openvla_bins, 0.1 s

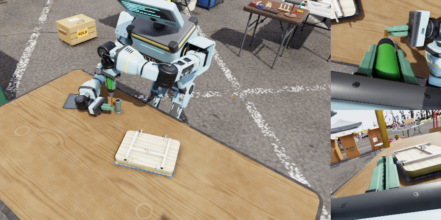R -307 -12 1465, 94 16 -31, -34 61 -72, 3. L -291 -129 1349, -7 75 65, -82 -41 39, 33. Base. Camera 1094, 7 -75 -65

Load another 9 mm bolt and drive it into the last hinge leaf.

128 128 128 128 128 128 14 128 128 131 128 128 128 53 128 128 128
